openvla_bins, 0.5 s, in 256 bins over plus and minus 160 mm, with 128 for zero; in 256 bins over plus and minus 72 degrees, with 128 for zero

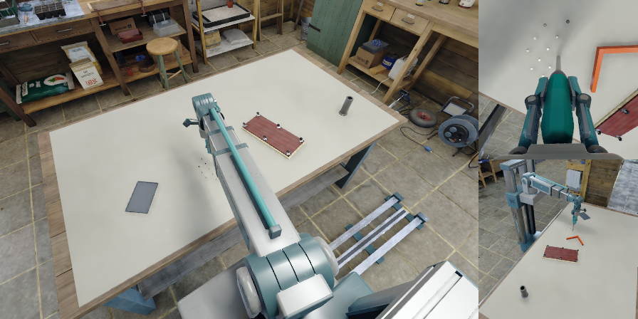R -117 -53 1000, 4 63 78, 25 -76 60, 28. Base. Camera 902, 0 -61 -79

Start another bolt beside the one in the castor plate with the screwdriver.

128 128 128 128 128 128 0 128 128 128
